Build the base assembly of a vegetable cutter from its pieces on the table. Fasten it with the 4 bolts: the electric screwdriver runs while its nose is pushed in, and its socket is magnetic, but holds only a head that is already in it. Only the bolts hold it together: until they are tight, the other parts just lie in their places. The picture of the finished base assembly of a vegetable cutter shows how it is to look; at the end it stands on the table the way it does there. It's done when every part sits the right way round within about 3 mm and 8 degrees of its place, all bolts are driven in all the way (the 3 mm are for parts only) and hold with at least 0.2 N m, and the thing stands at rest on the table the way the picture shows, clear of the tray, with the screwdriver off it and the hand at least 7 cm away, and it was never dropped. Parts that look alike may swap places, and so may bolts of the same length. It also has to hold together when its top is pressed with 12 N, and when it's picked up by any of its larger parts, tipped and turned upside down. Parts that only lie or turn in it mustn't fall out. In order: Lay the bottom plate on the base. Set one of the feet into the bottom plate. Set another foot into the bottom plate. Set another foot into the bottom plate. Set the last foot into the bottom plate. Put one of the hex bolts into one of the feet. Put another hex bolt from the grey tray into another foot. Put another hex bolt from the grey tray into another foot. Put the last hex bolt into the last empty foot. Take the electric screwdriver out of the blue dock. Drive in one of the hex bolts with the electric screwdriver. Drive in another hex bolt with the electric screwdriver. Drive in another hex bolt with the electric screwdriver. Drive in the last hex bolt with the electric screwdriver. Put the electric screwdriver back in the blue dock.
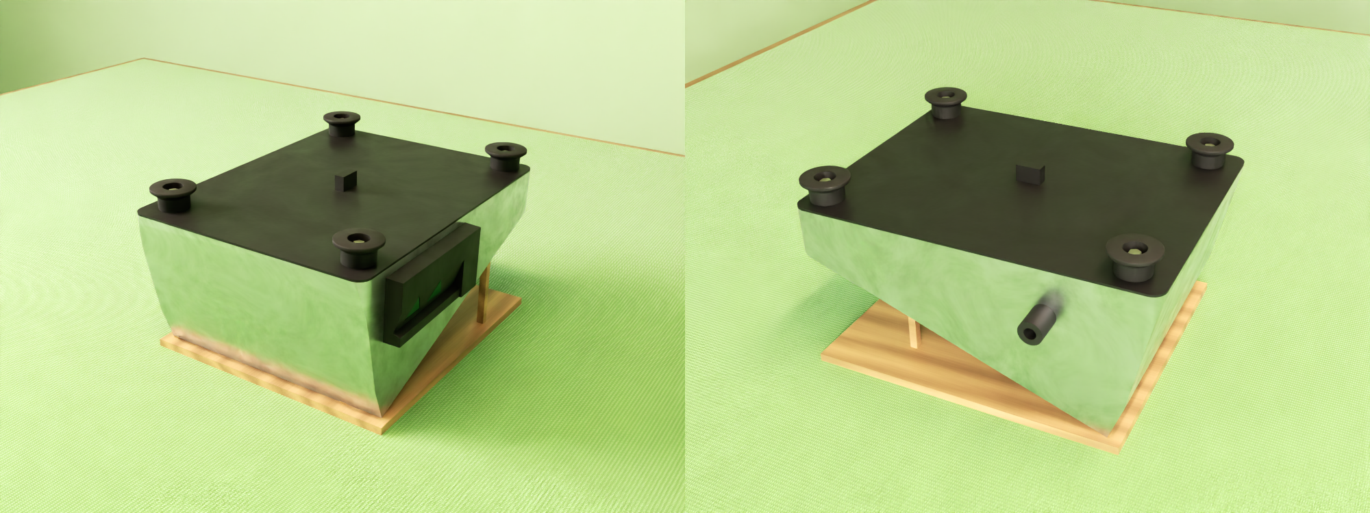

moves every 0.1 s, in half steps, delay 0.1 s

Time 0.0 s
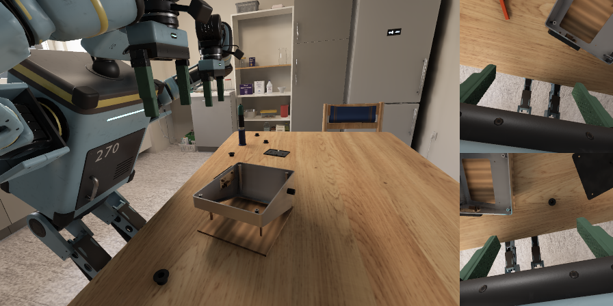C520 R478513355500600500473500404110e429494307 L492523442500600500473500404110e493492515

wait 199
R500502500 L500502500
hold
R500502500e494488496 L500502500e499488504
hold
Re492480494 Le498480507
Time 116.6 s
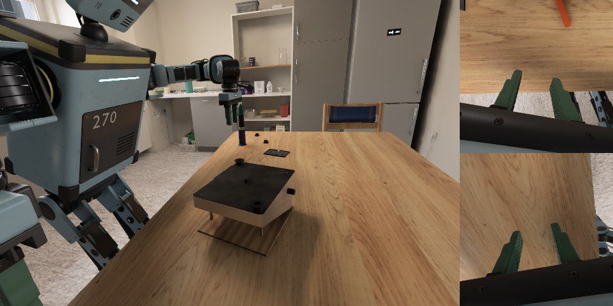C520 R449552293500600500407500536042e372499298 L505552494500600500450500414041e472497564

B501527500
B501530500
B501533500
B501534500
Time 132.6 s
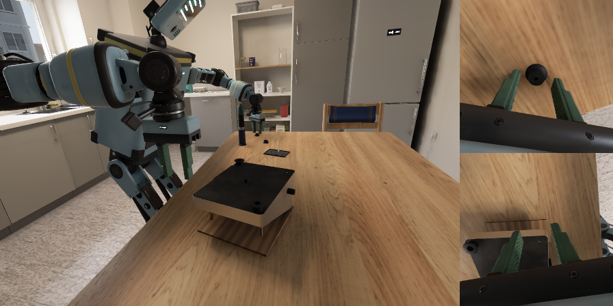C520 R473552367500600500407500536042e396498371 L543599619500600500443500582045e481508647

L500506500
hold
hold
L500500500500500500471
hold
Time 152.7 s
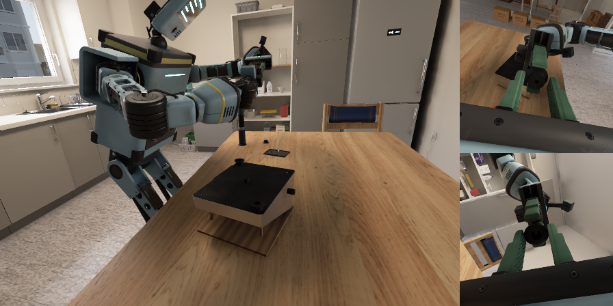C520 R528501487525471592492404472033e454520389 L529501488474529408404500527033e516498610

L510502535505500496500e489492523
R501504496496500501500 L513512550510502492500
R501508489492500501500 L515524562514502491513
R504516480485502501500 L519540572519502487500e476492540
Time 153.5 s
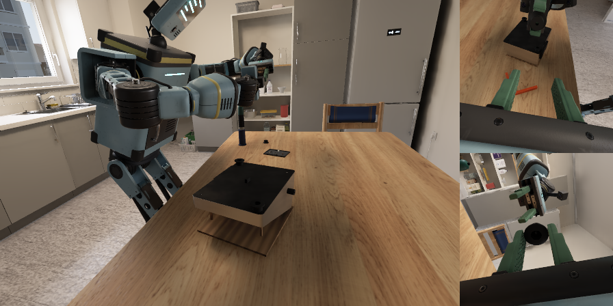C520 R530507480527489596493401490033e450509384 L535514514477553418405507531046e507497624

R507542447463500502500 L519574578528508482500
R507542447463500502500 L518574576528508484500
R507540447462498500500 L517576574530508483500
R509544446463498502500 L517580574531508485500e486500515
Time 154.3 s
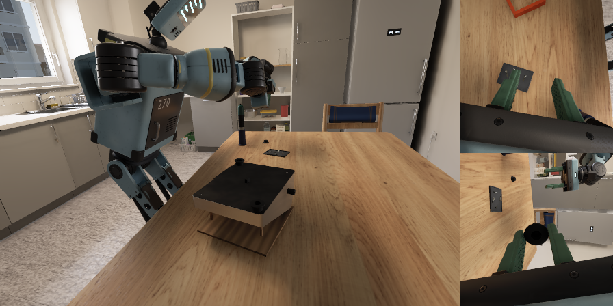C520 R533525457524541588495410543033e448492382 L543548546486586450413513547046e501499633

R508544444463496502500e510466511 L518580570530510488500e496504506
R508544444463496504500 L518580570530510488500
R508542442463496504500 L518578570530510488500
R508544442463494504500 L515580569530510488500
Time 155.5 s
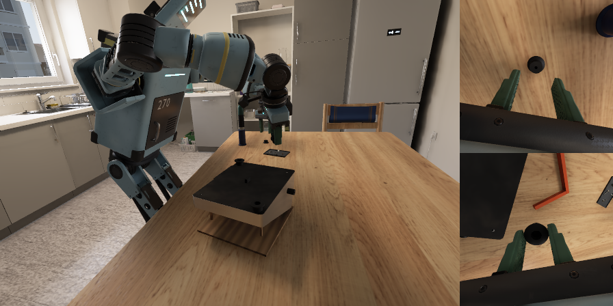C520 R538553420509594533490468594033e459481392 L551588578500600500424500565046e502505631

R504546450465492508500e525524517 Le502498499
R503544454467492507500
R506528462472494503500
R497540473479496507500
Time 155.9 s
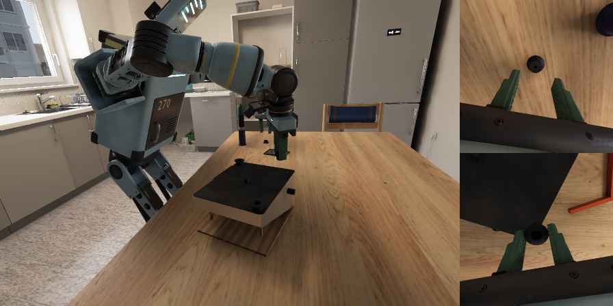C520 R539562409503600509485491599033e465485396 L551587578501600499424501565046e502505631

R501520485486496503500e511514507
R499508492492498503500
R499504496
hold
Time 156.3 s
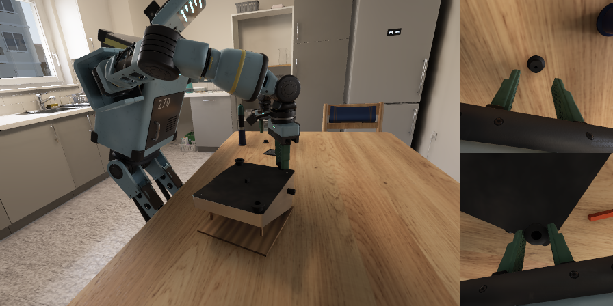C520 R539566406500600500484500599033e466487397 L551588578500600499424501565046e502505631

hold
hold
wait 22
R503502501
R505502502
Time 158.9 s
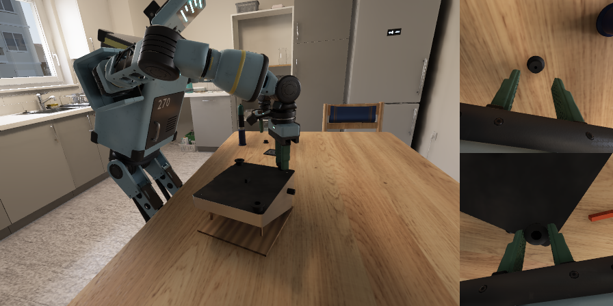C520 R539567406500600500484500599033e466487397 L551588578500600499424501565046e502505631

R508504504
R510506503
R510506503
R510506503
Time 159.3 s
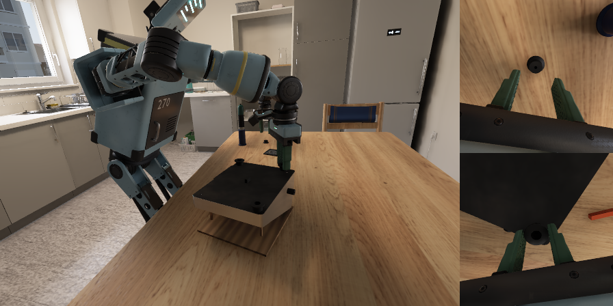C520 R540568407500600500484500599033e468488399 L551588578500600499424501565046e502505631

R510506503
R508506504
R508504504
R507506502
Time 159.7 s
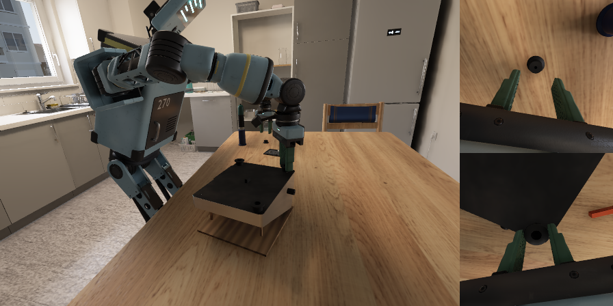C520 R542569408500600500484499599033e469489400 L551588578500600499424501565046e502505631

R503506501
R499506503
R498506501
R498506501
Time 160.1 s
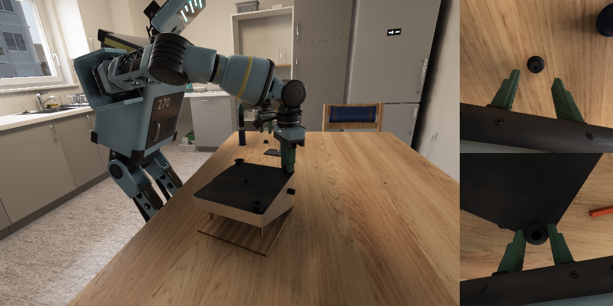C520 R543570408500600500484500599033e470490401 L551588578500600499424501565046e502505631

R497506499
R500500500
hold
hold
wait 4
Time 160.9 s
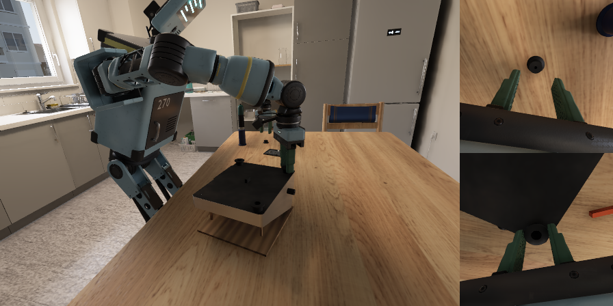C520 R543570408500600500484500599033e470490401 L551588578500600499424501565046e502505631

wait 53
R500500500500500500515
R500500500500500500509
hold
hold
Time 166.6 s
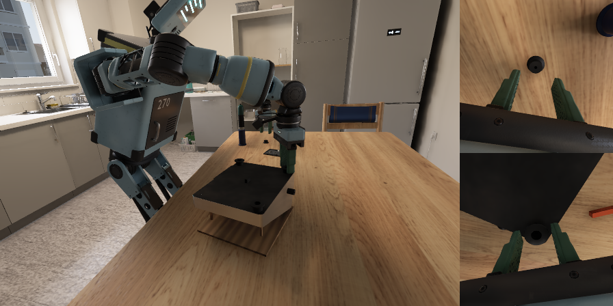C520 R543570408500600500484500599042e470490401 L551588578500600499424501565046e502505631

L500502500
L500508500
L500516500
L500526500
L500530500
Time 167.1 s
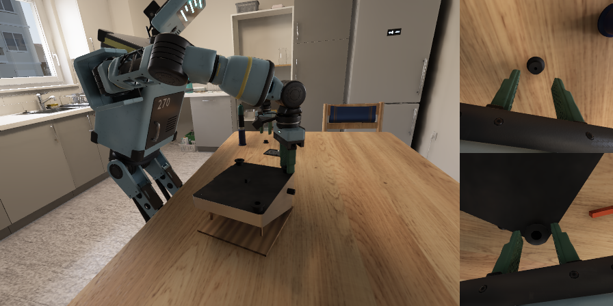C520 R543570408500600500484500599042e470490401 L551590578500600499424501565046e502505630

L500534500
L502534499
L502530499
L500522500
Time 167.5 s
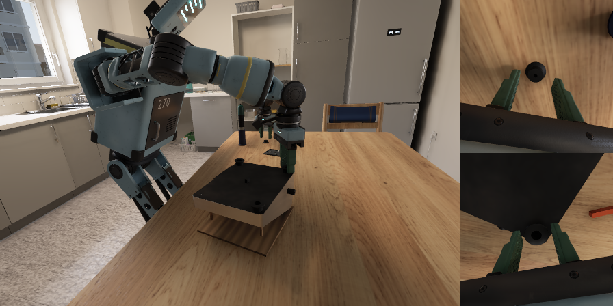C520 R543570408500600500484500599042e470490401 L551597578500600500424500565046e504509628

L500512500
L500508500
hold
hold
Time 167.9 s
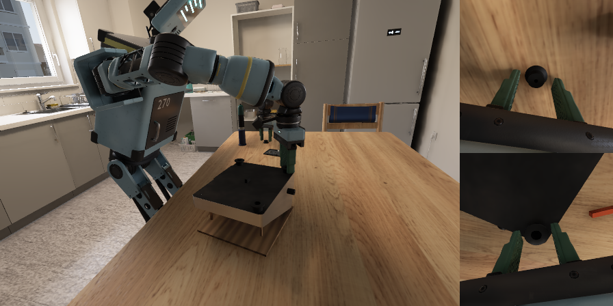C520 R543570408500600500484500599042e470490401 L551600578500600499424500565046e504510628

L500500500500500500471
hold
hold
hold
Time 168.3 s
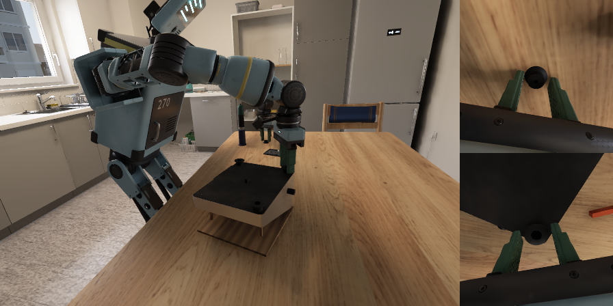C520 R543570408500600500484500599042e470490401 L551600578500600499424500565023e504510628

hold
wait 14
R500496500 L499496498
R500490500502500499500 L499488498498500501500
R499482504506500498500 L499474492494498502500
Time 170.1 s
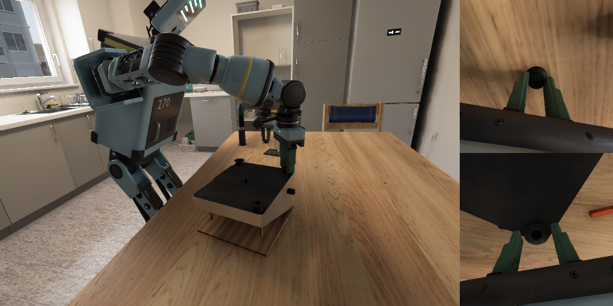C520 R543569408500600501484499599042e470490401 L551599578500600499424501565022e504510628

R498472511511502496500 L496460482491496503500
R495462521520506495500 L491444469485494505500
R493454528527508493500 L489428457479492507500e492474513
R492450537532508493506 L485420446475492509500
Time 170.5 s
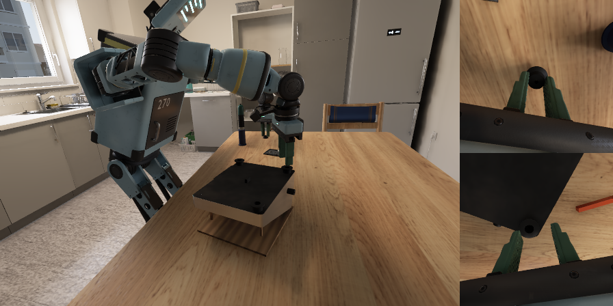C520 R542562412504599514487487598042e465488396 L550588572497599488421505562022e502506631

R489452542535508492500 L484414436472490510500
R487454547535508492500 L483414432472490512500
R487454547536508494500 L484416429472490512500
R488454551538506493500 L483418427470492512500e503484497
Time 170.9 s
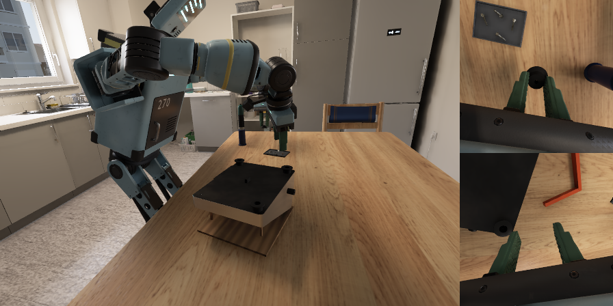C520 R539553421510593535491466593048e460487391 L547571559492595471417510555022e501503632

R486456551538506493500 L483418427470492512500
R486456551539508495500 L486418429472490512500
R486458551539508495500 L484420429473490514500
R486456551539506495500 L483420427471492514500
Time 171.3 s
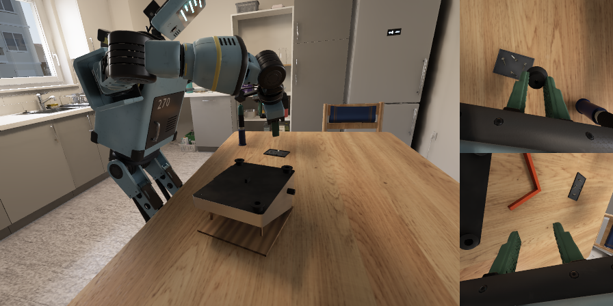C520 R536542433517577561494439579048e451490385 L543551542486585449412513546022e502500630

R487456553537506496500 L480420424471492514500e514488485
R487458553537506498500e478514486 L480420422474492515500
R486456551539504497500 L480420424474492515500
R488454551539504495500 L482420424471494514500
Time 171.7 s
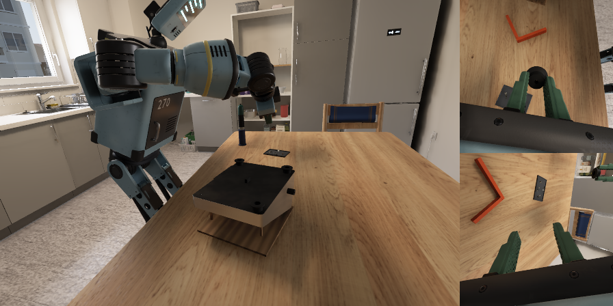C520 R533532444522557579495420559048e447493381 L539534525481571432408512538022e506497627

R486460551539504497500 L482426424472494516500
R488454551539504497500 L482422424474494515500
R488456551537504498500 L481422422474494515500
R486456551537502498500 L479426421472494516500e522498467
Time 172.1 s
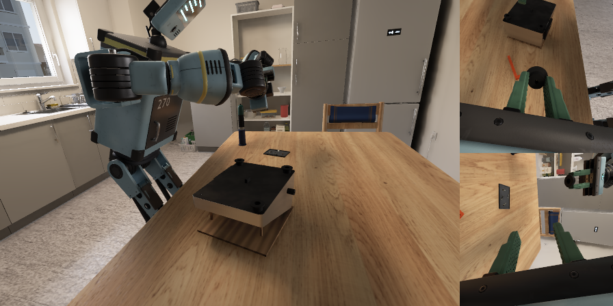C520 R531523455526532591495406535048e444499380 L535517509477554419406508532022e510497620

R486456551539502497500e495532498 L479430421472494518500
R488456551540502499500 L480438424476496517500
R490454550539502497500 L483446432477496514500
R490464550538500500500 L487466445482498510500
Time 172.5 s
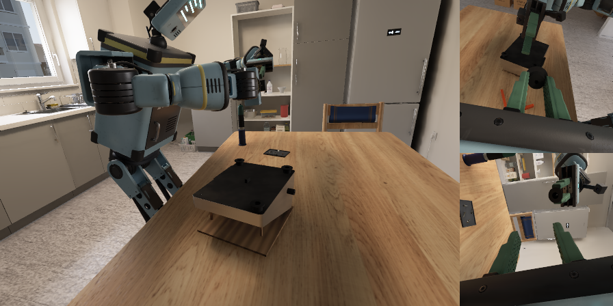C520 R528513466527505596493400507048e444507380 L530504493475535410404502528022e515497612

R492460551538498500500 L491476461487498506500
R494462549537498498500 L495486479493498505500
R496470544533500497500 L497496492
R497476535525500498500
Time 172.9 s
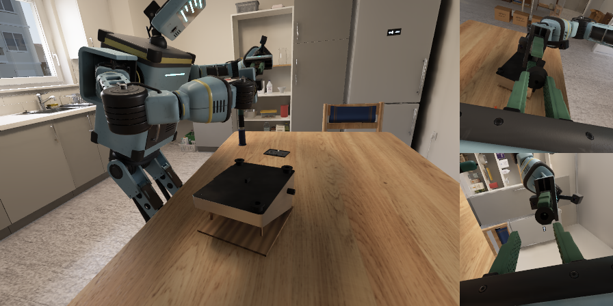C520 R527505476526479594492402481048e447518383 L529501487475529408404500526022e516499609

R498484524516500499500
R499492511511500501500
hold
R500500500
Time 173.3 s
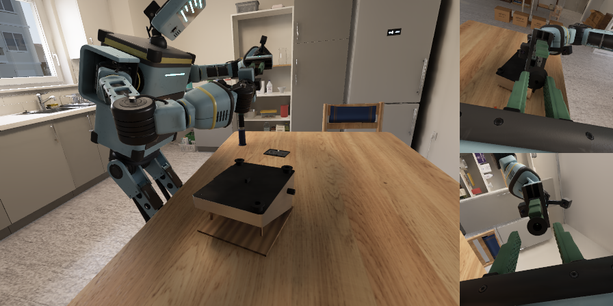C520 R526503480526471592493404472048e448522386 L529501487475529408404500527022e516499609

hold
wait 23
R501498504
R503498509
R505496515
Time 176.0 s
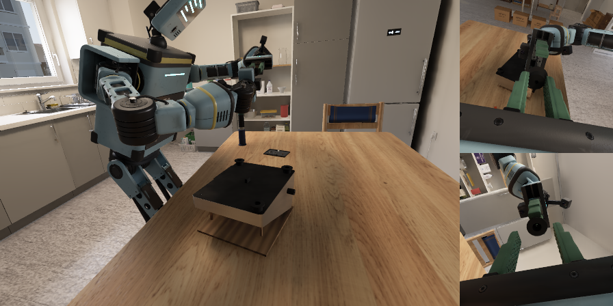C520 R527503480526471592492404472048e449522386 L529501487475529408404500527022e516499609

R508492518
R510490522
R507492521
R506496517
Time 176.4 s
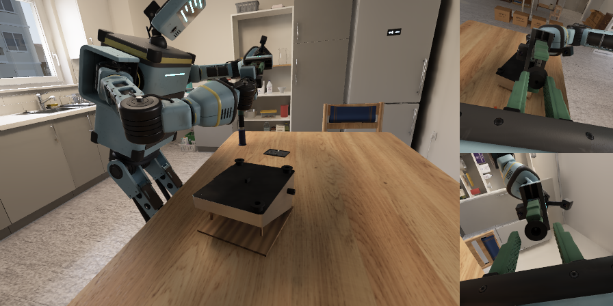C520 R528501485526471592492404472048e452522388 L529501487475529408404500527022e516499609

R504498511
R502498506
hold
hold
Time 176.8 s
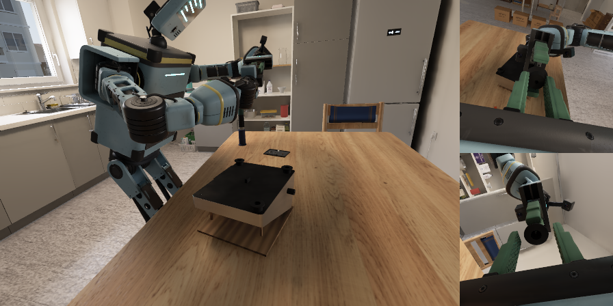C520 R529501486526471592492404472048e453522389 L529501487475529408404500527022e516499609

R500500500500500500481
hold
hold
hold
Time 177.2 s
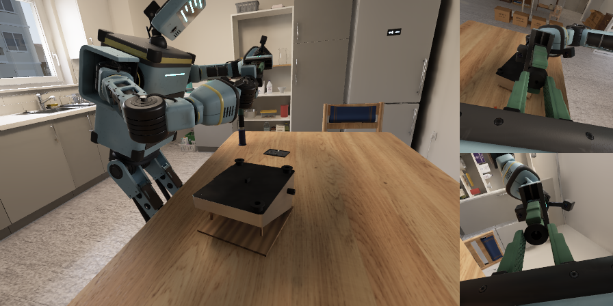C520 R529501486526472592493404473033e453522389 L529501487475529408404500527022e516499609

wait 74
L500502500500500500515
L500502500500500500511
hold
hold
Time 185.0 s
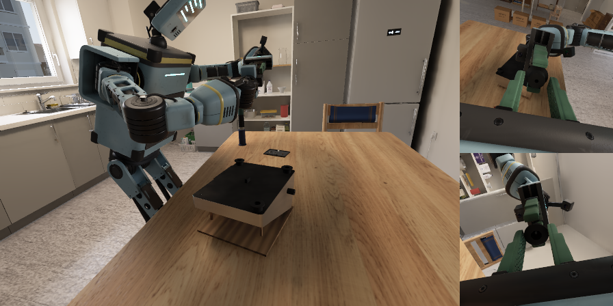C520 R529501486526471592492404472033e453522389 L529501487475529408404500527033e516499609

hold
L501498504
L503496508
L507498519502500499500
L510502528505502496500e491490518
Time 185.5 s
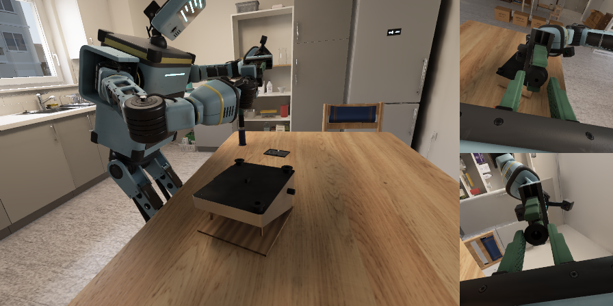C520 R529501486526471592492404472033e453522389 L530500489475529408404500527033e516499610

R496504495496500501500 L518514538511502494500
R491510486492500503500 L522526545518502490500
R486518473487500506500 L525546548523502488500
R481524462482498510500 L526558546529504486500
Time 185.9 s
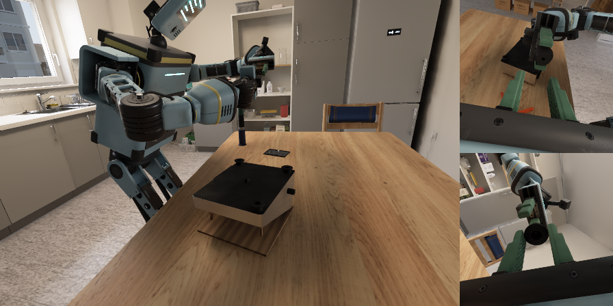C520 R527503483527477593495403477033e450519386 L534506498476541412404503528033e513497614

R474532450476498515500 L528572543533504484500e498484505
R469538441470498517500 L528578537532504483500
R466542433468498517500e445432464 L529580534532506483500
R466540433468500517500 L528578533533506484478
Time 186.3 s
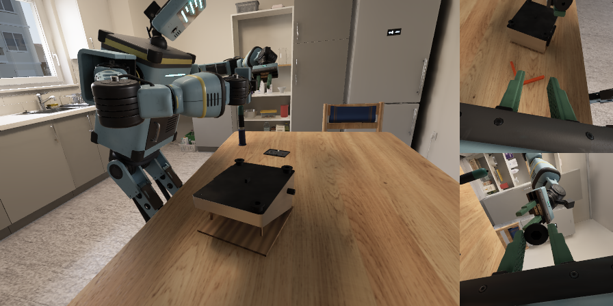C520 R522510473527496596505400494033e443511380 L539520506479561423406507532033e513495615

R466542433466500518500 L528580533533506484500
R464544434466500518500 L524586532533506484500
R464540434466500518500 L523582530533506484500e509494482
R464542432466502518500 L523582530533506486500
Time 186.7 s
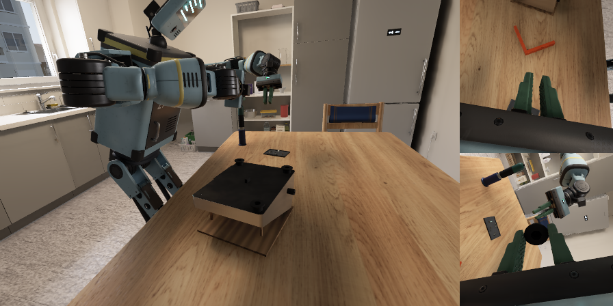C520 R513519457526526593519404521033e429498374 L545540514484581444409509539011e515494611

R466542431468502517500 L524580532533506486500
R466542431468502517500 L525580529533508486500e513500470
R466542431466504518500e465478495 L524582528533508486500
R466542431465504516500 L524580526533508486500
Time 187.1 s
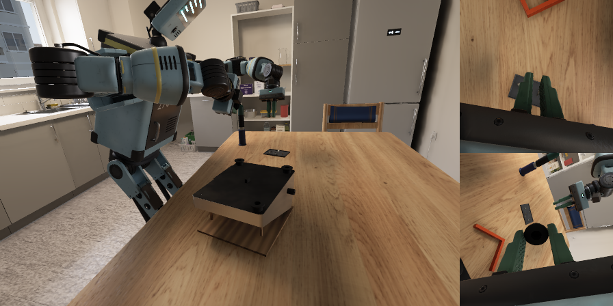C520 R507528444524548585531414540033e422495372 L550555519489592463411508546011e517494607

R466542431467504516500 L524578526531508487500
R465548430468504517500 L517586526533508491500
R465542430467506516500 L518570521530506490500
R465540430465506516500 L514558516526506491500
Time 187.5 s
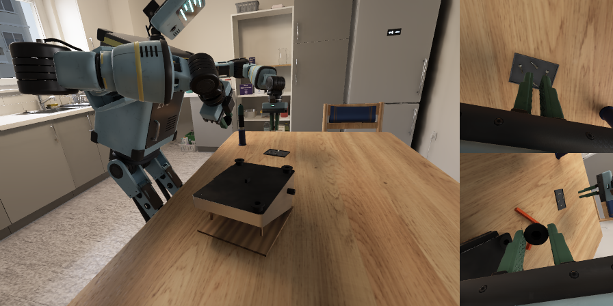C520 R499537429520569570542430558033e415492371 L555572525496599486415503552011e520496598

R466542431465506516500 L509542514519504493500
R466542431467506514500 L505528509513504495500
R465542430467506514500 L502516506
R466540427467506514500 L500506500
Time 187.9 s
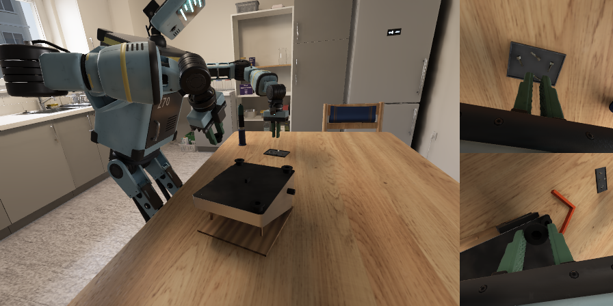C520 R491547412513587547552454571033e408493371 L557581527500600500417500555011e521499591

R467542429467508514500
R466544431464508512500
R466546433464508512500
R468546437466508512500
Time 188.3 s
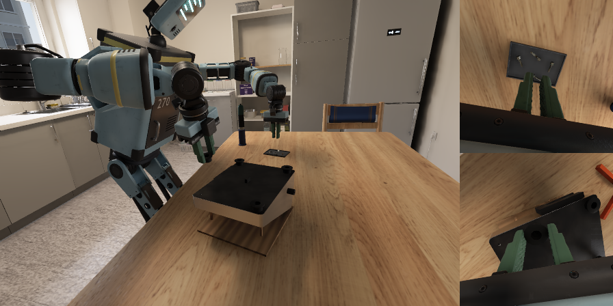C520 R484556397507597522560478577033e404495371 L556581527500600499417500555011e521500591

R472546444470508510500
R477542453474506509500e498498501
R484530465481504507500
R491520480486502503500
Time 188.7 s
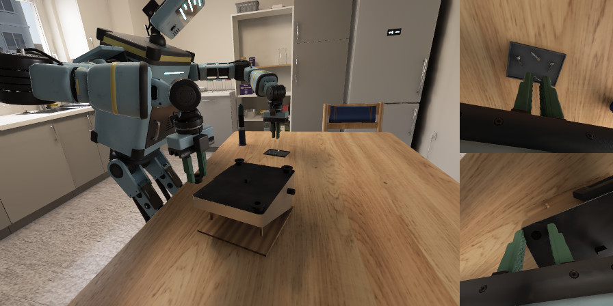C520 R479565387501600503564497576033e404495371 L557580527500600499417500555011e521498590

R495514491492502503500
R499502498
hold
hold
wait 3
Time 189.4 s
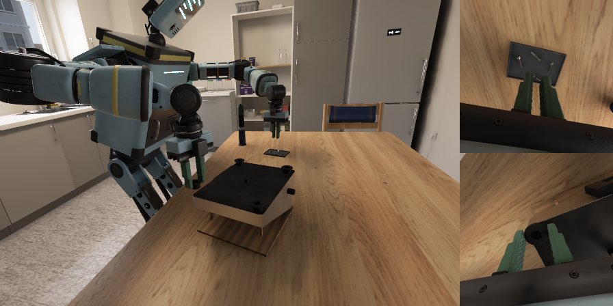C520 R478566385500600500565500576033e404495371 L556581527500600499417500555011e521499590

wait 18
R501502497
hold
R503504497
R507504495
R508504493
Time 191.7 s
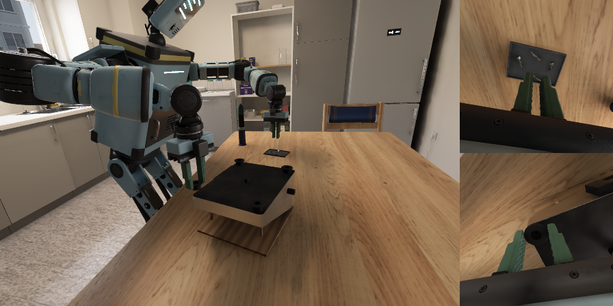C520 R479567385500600500565500576033e405495371 L556581527500600499417500555011e521499590

R506504494
R506506494
R506506494
R506504494
